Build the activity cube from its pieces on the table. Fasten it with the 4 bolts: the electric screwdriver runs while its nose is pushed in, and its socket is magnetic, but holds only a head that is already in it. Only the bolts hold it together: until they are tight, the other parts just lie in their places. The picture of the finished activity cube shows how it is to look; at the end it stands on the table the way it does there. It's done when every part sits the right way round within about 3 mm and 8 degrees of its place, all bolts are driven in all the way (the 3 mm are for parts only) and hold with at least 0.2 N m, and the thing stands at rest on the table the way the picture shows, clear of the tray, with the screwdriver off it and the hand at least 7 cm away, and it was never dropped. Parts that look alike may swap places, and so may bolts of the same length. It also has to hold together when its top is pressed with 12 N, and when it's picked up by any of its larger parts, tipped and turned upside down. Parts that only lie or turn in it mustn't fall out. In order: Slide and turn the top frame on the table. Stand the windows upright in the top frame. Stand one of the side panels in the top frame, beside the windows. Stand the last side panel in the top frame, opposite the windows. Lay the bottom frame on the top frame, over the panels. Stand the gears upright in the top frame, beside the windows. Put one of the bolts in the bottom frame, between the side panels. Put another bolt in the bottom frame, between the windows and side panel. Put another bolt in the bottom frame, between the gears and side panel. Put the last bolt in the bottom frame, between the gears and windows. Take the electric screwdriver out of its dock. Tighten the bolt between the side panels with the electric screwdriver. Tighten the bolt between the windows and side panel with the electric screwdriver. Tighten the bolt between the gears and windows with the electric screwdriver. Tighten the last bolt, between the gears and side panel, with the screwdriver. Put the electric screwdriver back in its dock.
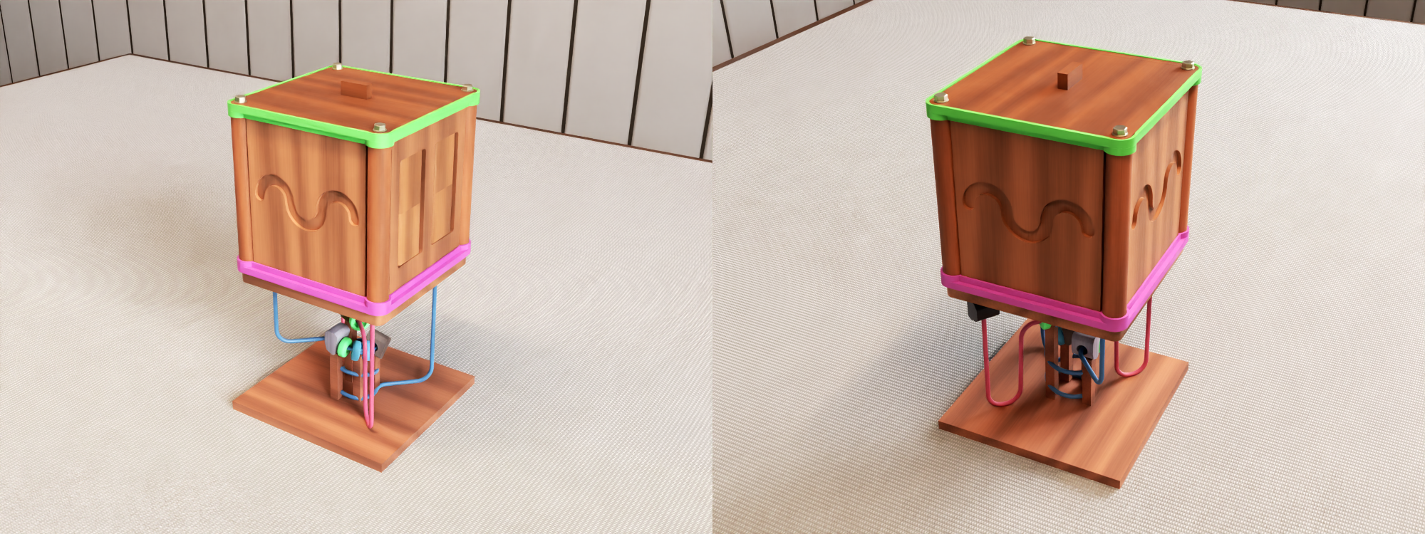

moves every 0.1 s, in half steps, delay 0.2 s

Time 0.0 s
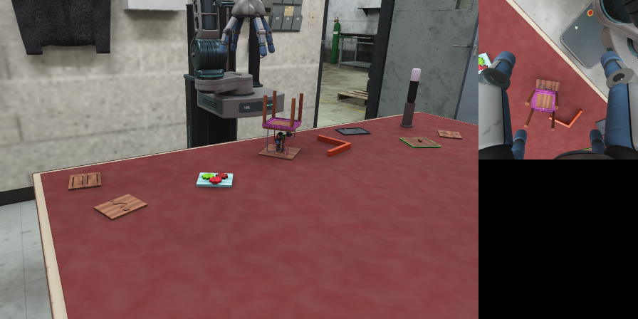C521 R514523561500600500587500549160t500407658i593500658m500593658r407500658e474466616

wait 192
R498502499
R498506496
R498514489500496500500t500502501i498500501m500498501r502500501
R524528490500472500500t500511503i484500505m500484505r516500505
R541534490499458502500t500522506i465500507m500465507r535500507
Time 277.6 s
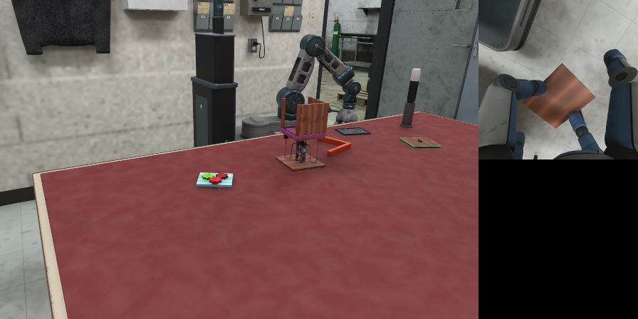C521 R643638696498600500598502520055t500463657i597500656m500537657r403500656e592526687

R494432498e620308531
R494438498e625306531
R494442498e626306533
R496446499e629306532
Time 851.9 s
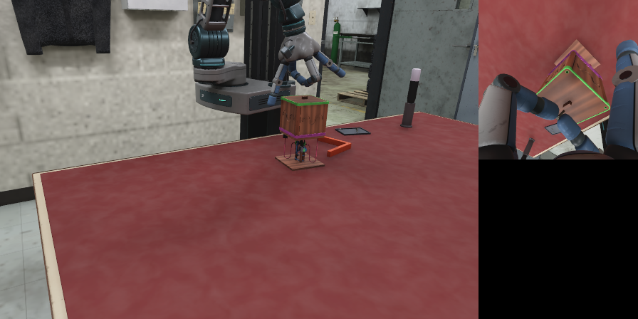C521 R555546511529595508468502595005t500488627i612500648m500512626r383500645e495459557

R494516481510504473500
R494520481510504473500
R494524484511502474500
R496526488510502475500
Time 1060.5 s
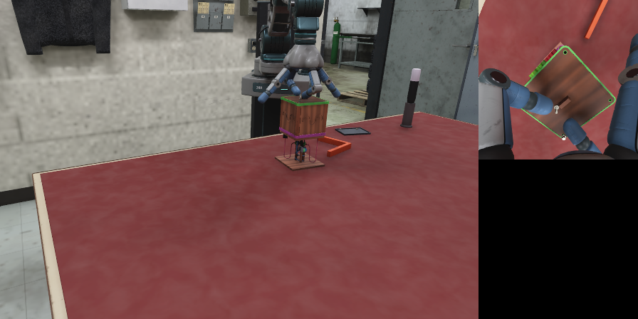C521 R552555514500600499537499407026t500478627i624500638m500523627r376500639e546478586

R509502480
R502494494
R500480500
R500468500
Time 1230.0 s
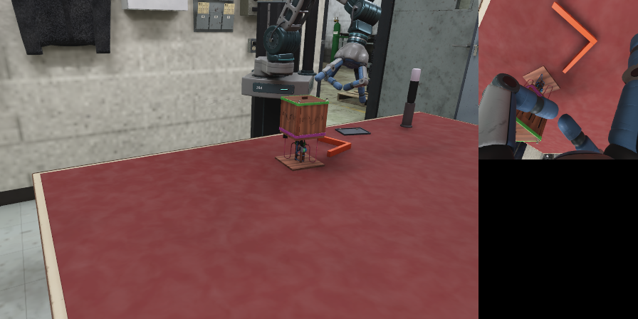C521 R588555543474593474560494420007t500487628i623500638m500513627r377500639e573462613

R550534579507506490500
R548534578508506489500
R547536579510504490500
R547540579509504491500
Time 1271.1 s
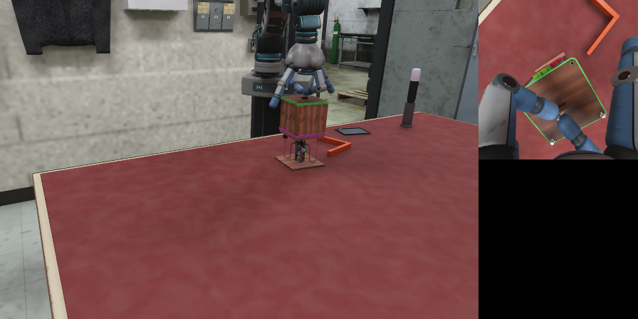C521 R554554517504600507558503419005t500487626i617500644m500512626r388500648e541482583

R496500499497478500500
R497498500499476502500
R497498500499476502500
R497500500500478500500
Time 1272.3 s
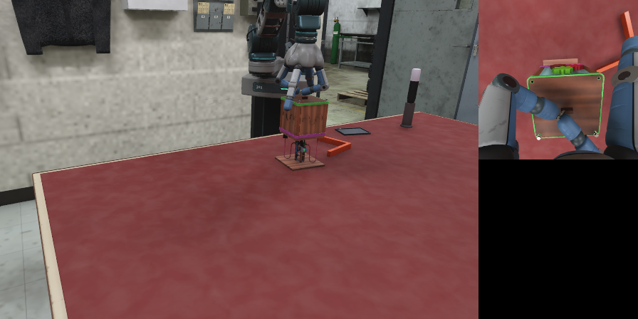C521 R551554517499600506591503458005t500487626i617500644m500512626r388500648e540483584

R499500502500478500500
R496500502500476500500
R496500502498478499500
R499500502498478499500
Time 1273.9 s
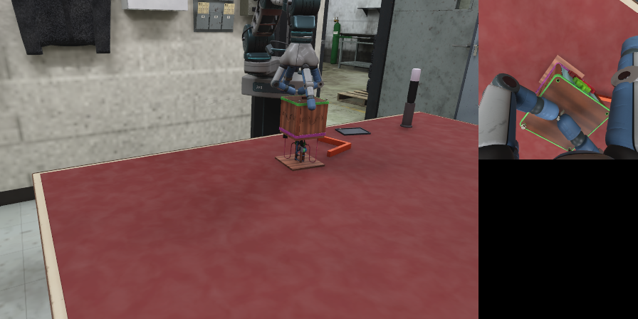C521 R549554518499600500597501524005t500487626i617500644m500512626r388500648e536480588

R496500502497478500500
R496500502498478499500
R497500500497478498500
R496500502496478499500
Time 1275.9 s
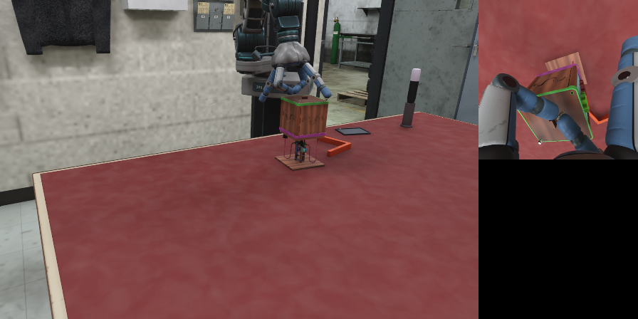C521 R547554518514597482569503572005t500487626i617500644m500512626r388500648e524473598

R502498501490498490500
R500498500491498491500
R500498500492500490500
R500500500492500490500
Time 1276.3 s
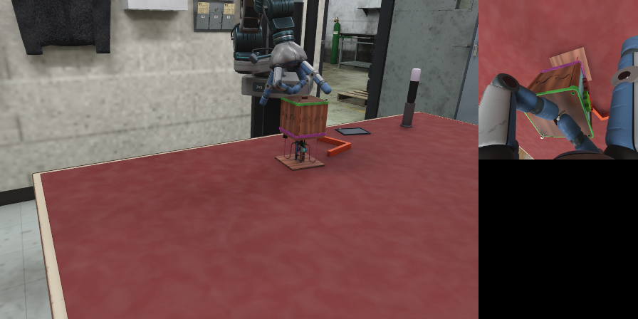C521 R547554518520595477569503572005t500487626i617500644m500512626r388500648e521471601

R500498500492500490500
R500498500492500490500
R500498500491500489500
R500498500491500489500
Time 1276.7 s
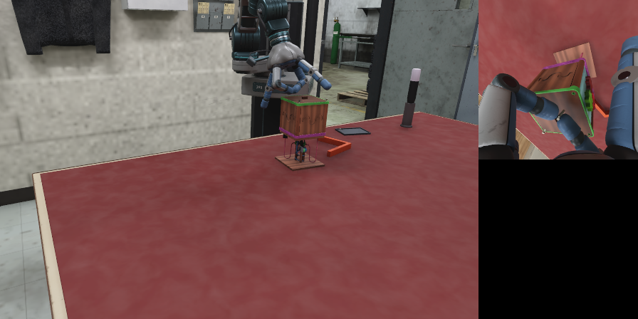C521 R548554518528591470569503573005t500487626i617500644m500512626r388500648e518471604

R500496500492500490500
R500498500492500490500
R498498499492500490500
R499498502492498490500
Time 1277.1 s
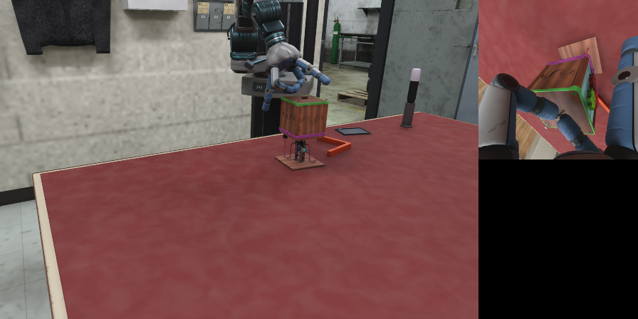C521 R548553518534587465569502572005t500487626i617500644m500512626r388500648e514470606

R499498502492498490500
R500498500490500490500
R500500500490500490500
R500498500492500490500
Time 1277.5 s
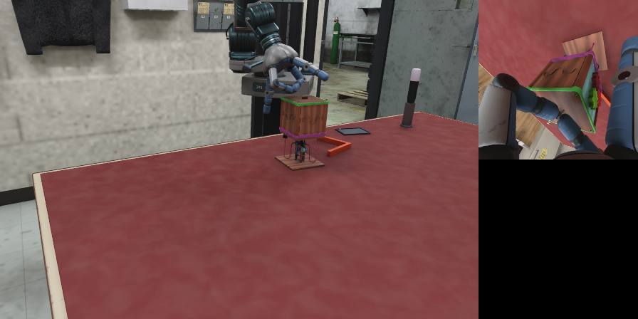C521 R548552517541582460569501573005t500487626i617500644m500512626r388500648e511470607

R500500500496500492500
hold
hold
hold
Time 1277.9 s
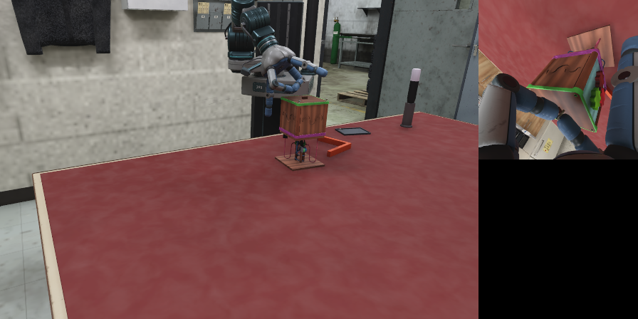C521 R548552517545577456569501573005t500487626i617500644m500512626r388500648e509470608

hold
R500498500498500499500
R500498500495500494500
R500498500491500491500
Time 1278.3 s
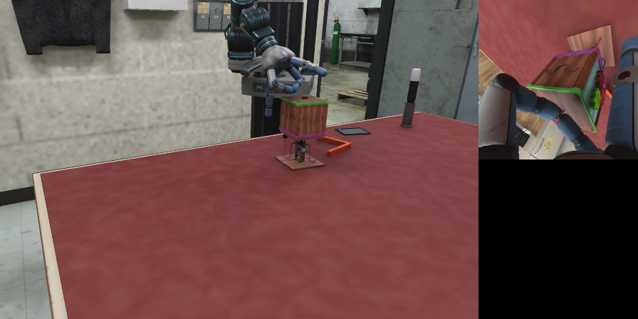C521 R548552517546577455569501573005t500487626i617500644m500512626r388500648e509470608

R499498502491500491500
R499498502492500490500
R497498500492500490500
R493500503494500491500
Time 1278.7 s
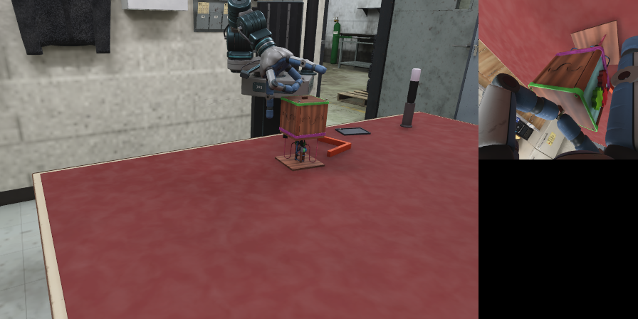C521 R548552517550572451569501573005t500487626i617500644m500512626r388500648e507470609

R492500504493500493500
R493498503493498493500
R490498503493498493500
R490498503493500493500
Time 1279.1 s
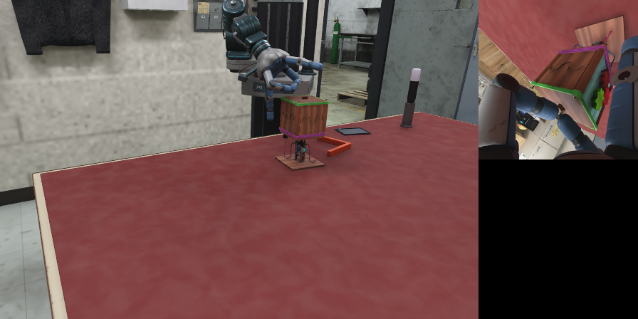C521 R547551518554566448569501573005t500487626i617500644m500512626r388500648e505471610

R492498504493500493500
R492500504496500492500
R490500503496500492500
R492498504496500495500
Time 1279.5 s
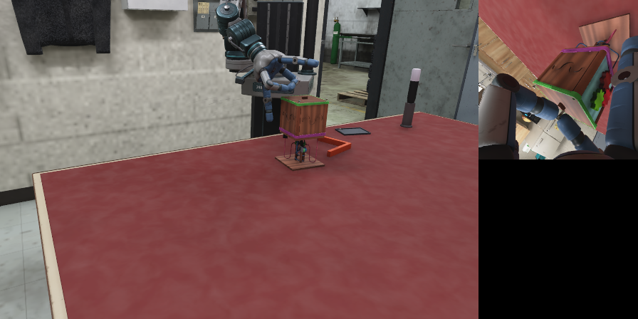C521 R546550518558560445568501573005t500487626i617500644m500512626r388500648e502472611

R493498503495500497500
R496498502
R497500500500500497500
hold
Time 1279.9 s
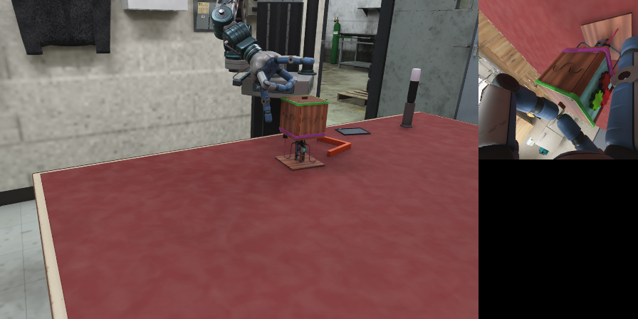C521 R544550519560556443568501573005t500487626i617500644m500512626r388500648e500473611

hold
hold
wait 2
Re506490492
hold
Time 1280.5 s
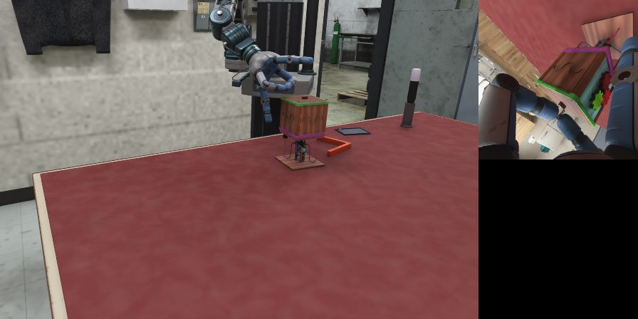C521 R544550519561555443568500573005t500487626i617500644m500512626r388500648e499474611

hold
R499500502
hold
hold
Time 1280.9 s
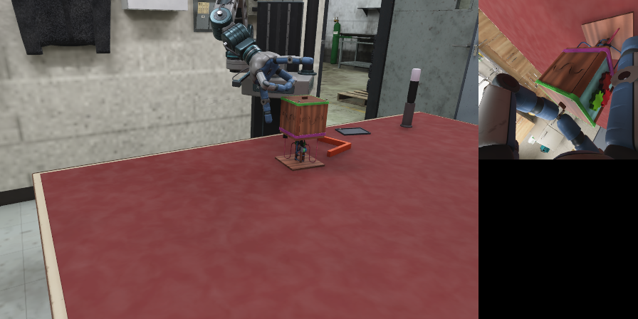C521 R544550519561555443568500573005t500487626i617500644m500512626r388500648e500472610

hold
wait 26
R502502501498500499500
R502504501497500498500
R503506502497502498500
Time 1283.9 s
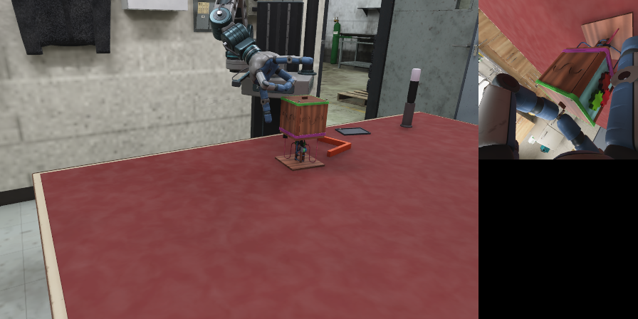C521 R544550519561555443568500573005t500487626i617500644m500512626r388500648e500472610

R502508501
R502508501502500501500
R500508500
R500506500
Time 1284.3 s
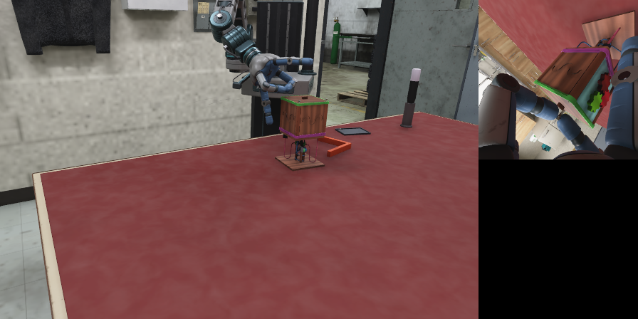C521 R544551519561553441569501572005t500487626i617500644m500512626r388500648e499473610

R500506500498500499500
R500506500497500498500
R500506500500500500500
hold
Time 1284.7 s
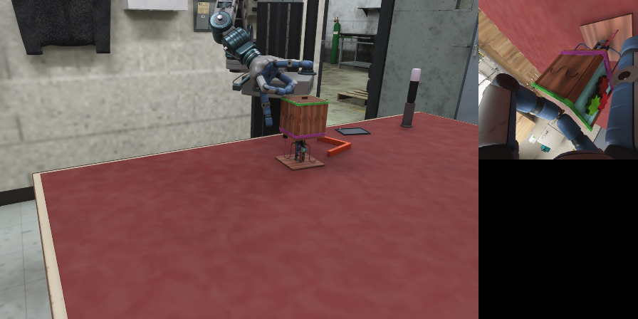C521 R544553519561554442569500573005t500487626i617500644m500512626r388500648e499474609

hold
hold
hold
hold
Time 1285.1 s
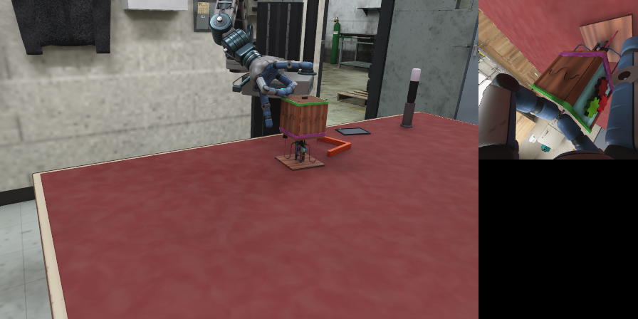C521 R544554519561554442569500573005t500487626i617500644m500512626r388500648e499474609

hold
hold
Re503494495
hold
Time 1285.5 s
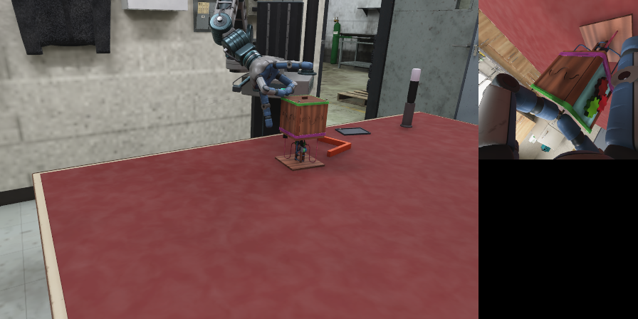C521 R544554519561554442569500573005t500487626i617500644m500512626r388500648e499474609

hold
hold
hold
hold
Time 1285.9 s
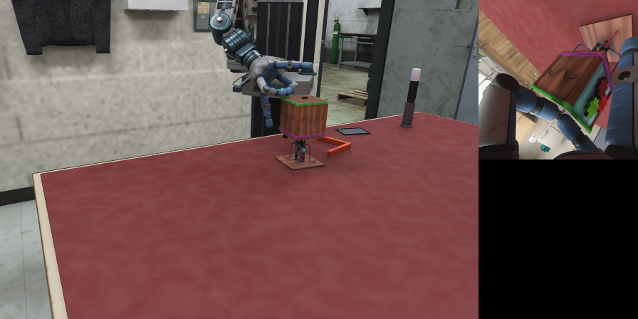C521 R544554519561554442569500573005t500487626i617500644m500512626r388500648e500473608

hold
hold
hold
hold
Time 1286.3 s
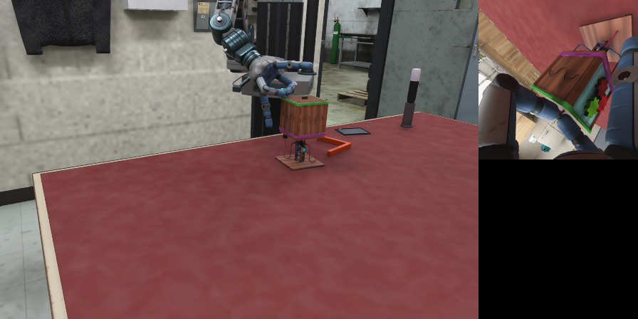C521 R544554519561554442569500573005t500487626i617500644m500512626r388500648e500473608

hold
hold
hold
hold
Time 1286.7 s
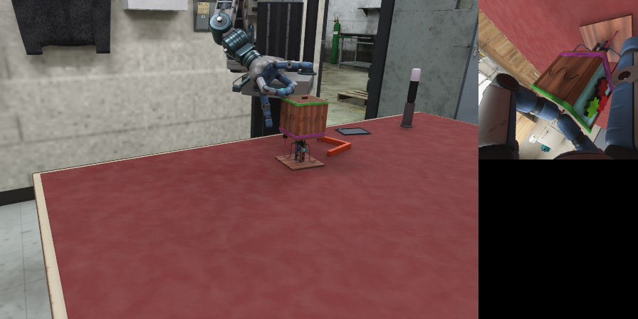C521 R544554519561554442569500573005t500487626i617500644m500512626r388500648e500473608

hold
hold
hold
hold
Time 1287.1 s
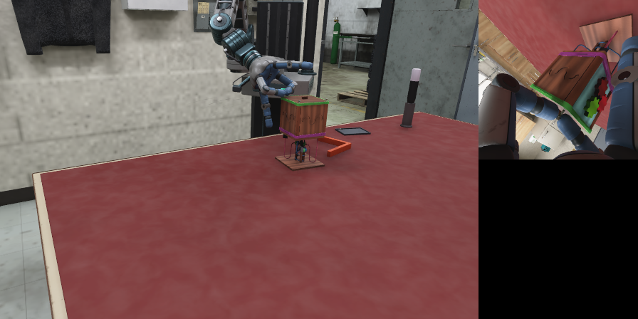C521 R544554519561554442569500573005t500487626i617500644m500512626r388500648e500473608

hold
hold
hold
hold
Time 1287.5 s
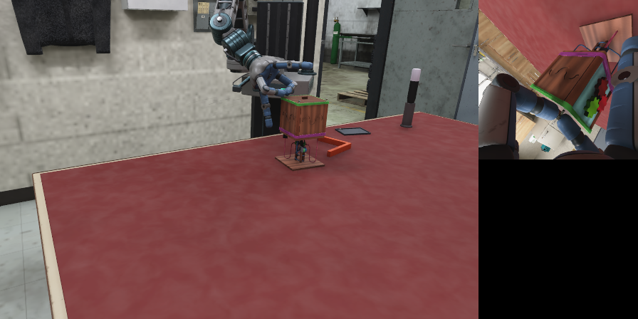C521 R544554519561554442569500573005t500487626i617500644m500512626r388500648e500473608

hold
hold
hold
hold
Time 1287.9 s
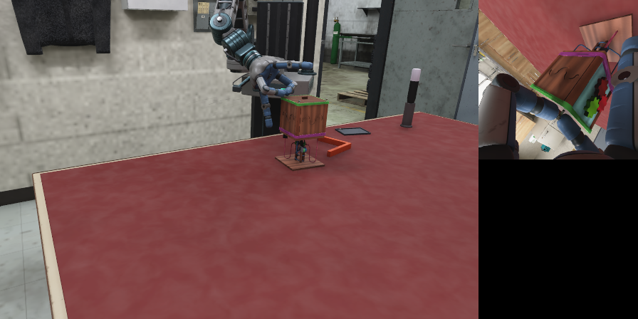C521 R544554519561554442569500573005t500487626i617500644m500512626r388500648e500473608

hold
hold
hold
hold
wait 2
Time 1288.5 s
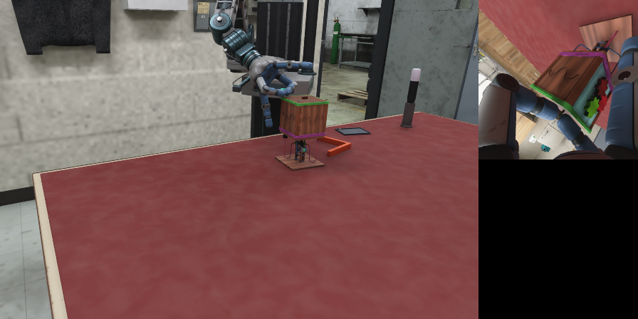C521 R544554519561554442569500573005t500487626i617500644m500512626r388500648e500473608

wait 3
R500502500502500501500
R501504498503502502500
R501502498502502504500
hold
hold
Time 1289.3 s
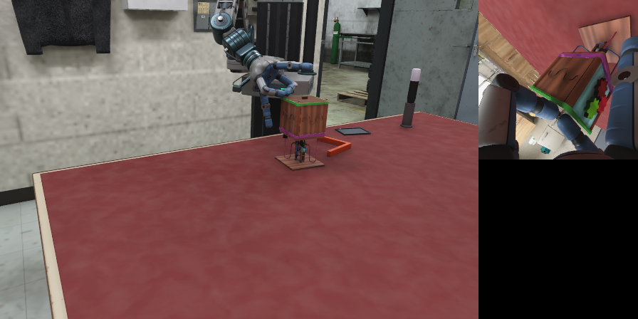C521 R544554519560555442569500572005t500487626i617500644m500512626r388500648e500473608

hold
hold
hold
hold
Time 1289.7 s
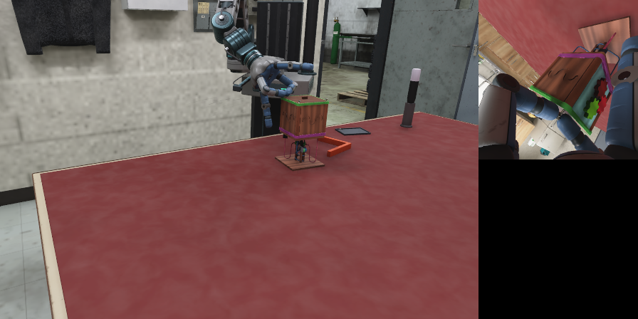C521 R544554519559556442569501572005t500488626i617500644m500511626r388500648e501473608

hold
hold
hold
hold
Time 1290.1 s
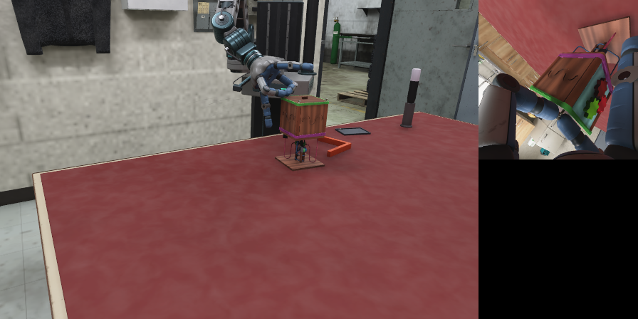C521 R544554519559556442569501572005t500488626i617500644m500511626r388500648e501473608

hold
hold
hold
hold
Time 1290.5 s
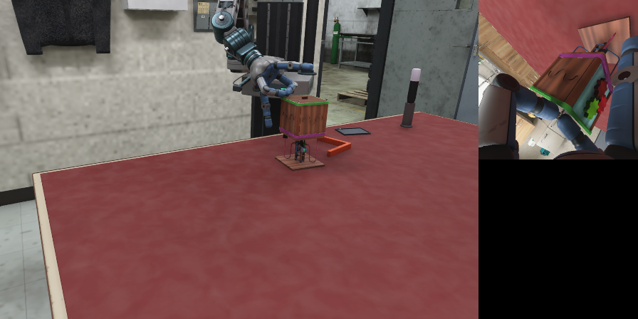C521 R544554519559556442569501572005t500488626i617500644m500511626r388500648e501473608

hold
hold
hold
hold
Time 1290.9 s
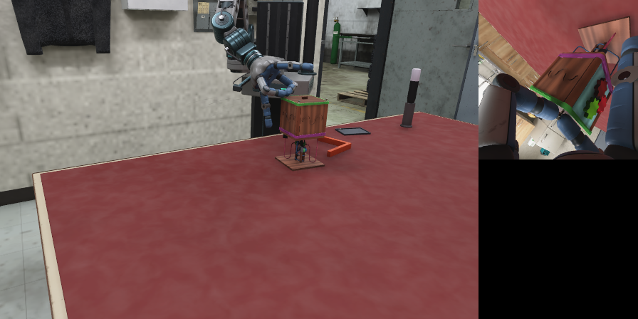C521 R544554519559556442569501572005t500488626i617500644m500511626r388500648e501473608

hold
hold
hold
hold
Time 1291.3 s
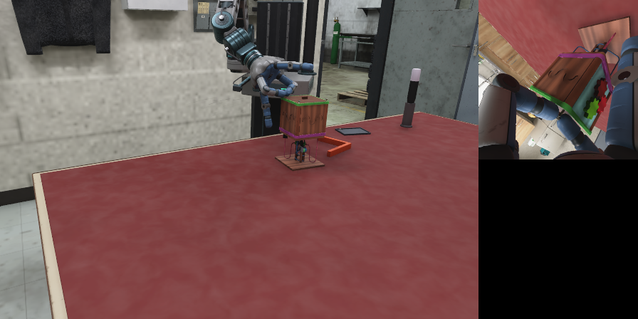C521 R544554519559556442569501572005t500488626i617500644m500511626r388500648e501473608

hold
hold
hold
hold
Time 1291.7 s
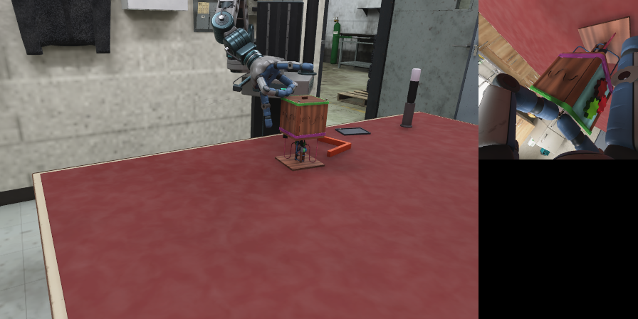C521 R544554519559556442569501572005t500488626i617500644m500511626r388500648e501473608

hold
hold
hold
hold
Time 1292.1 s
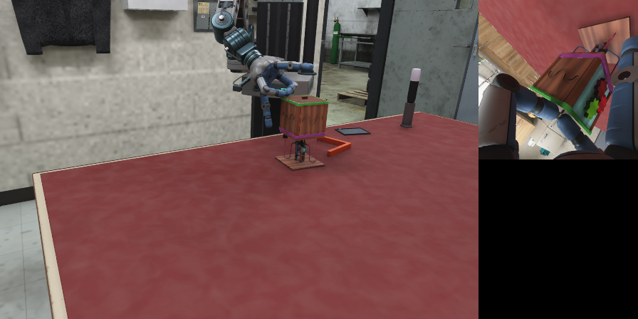C521 R544554519559556442569501572005t500488626i617500644m500511626r388500648e501473608

hold
hold
hold
hold
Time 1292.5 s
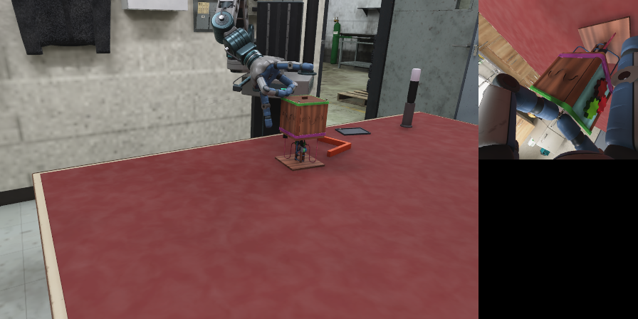C521 R544554519559556442569501572005t500488626i617500644m500511626r388500648e501473608

hold
hold
hold
hold
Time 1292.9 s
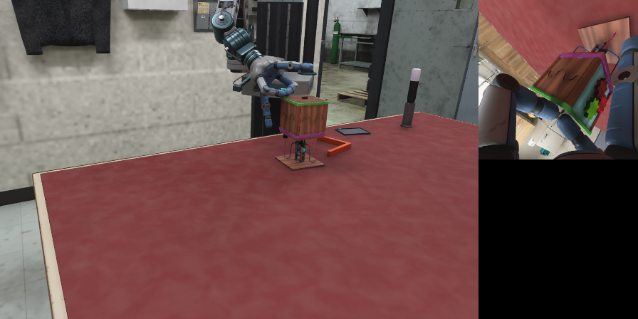C521 R544554519559556442569501572005t500488626i617500644m500511626r388500648e501473608

hold
hold
hold
hold
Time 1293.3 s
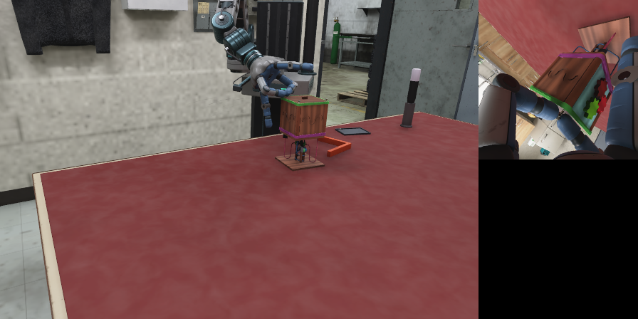C521 R544554519559556442569501572005t500488626i617500644m500511626r388500648e501473608

R500500500500500497500
hold
hold
hold
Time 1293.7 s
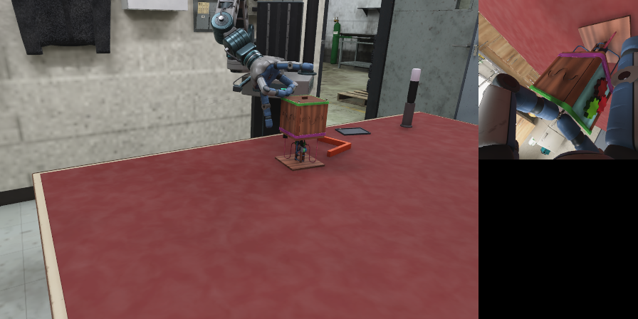C521 R544554519560555442569500572005t500487626i617500644m500512626r388500648e501473608

hold
hold
hold
hold
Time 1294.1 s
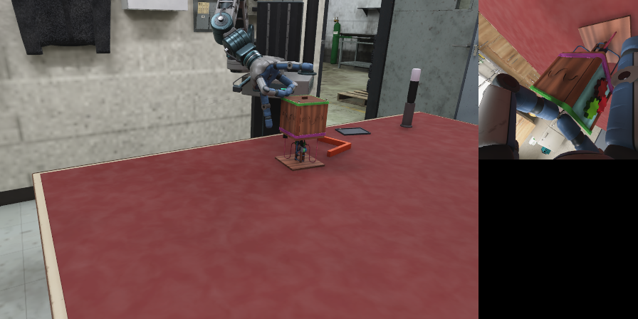C521 R544554519560555442569500572005t500488626i617500644m500511626r388500648e500473608

hold
hold
hold
hold
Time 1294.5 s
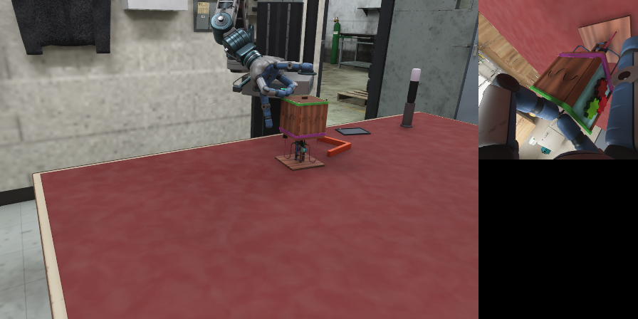C521 R544554519560555442569500572005t500488626i617500644m500511626r388500648e500473608

hold
hold
hold
hold
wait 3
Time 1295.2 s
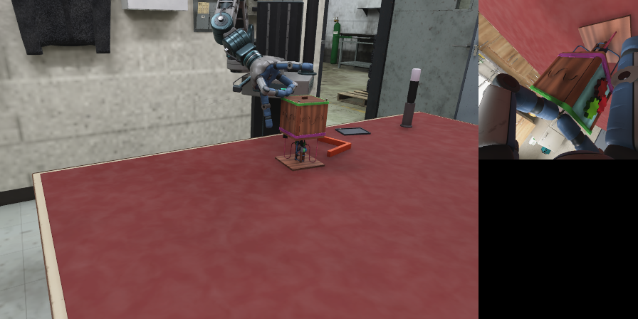C521 R544554519560555442569500572005t500488626i617500644m500511626r388500648e500473608

hold
hold
hold
hold
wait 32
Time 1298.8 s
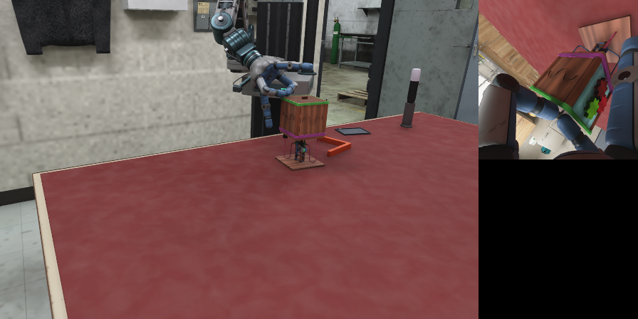C521 R544554519560555442569500572005t500488626i617500644m500511626r388500648e500473608

hold
hold
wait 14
R500500500497500498500
R499500502493502493500
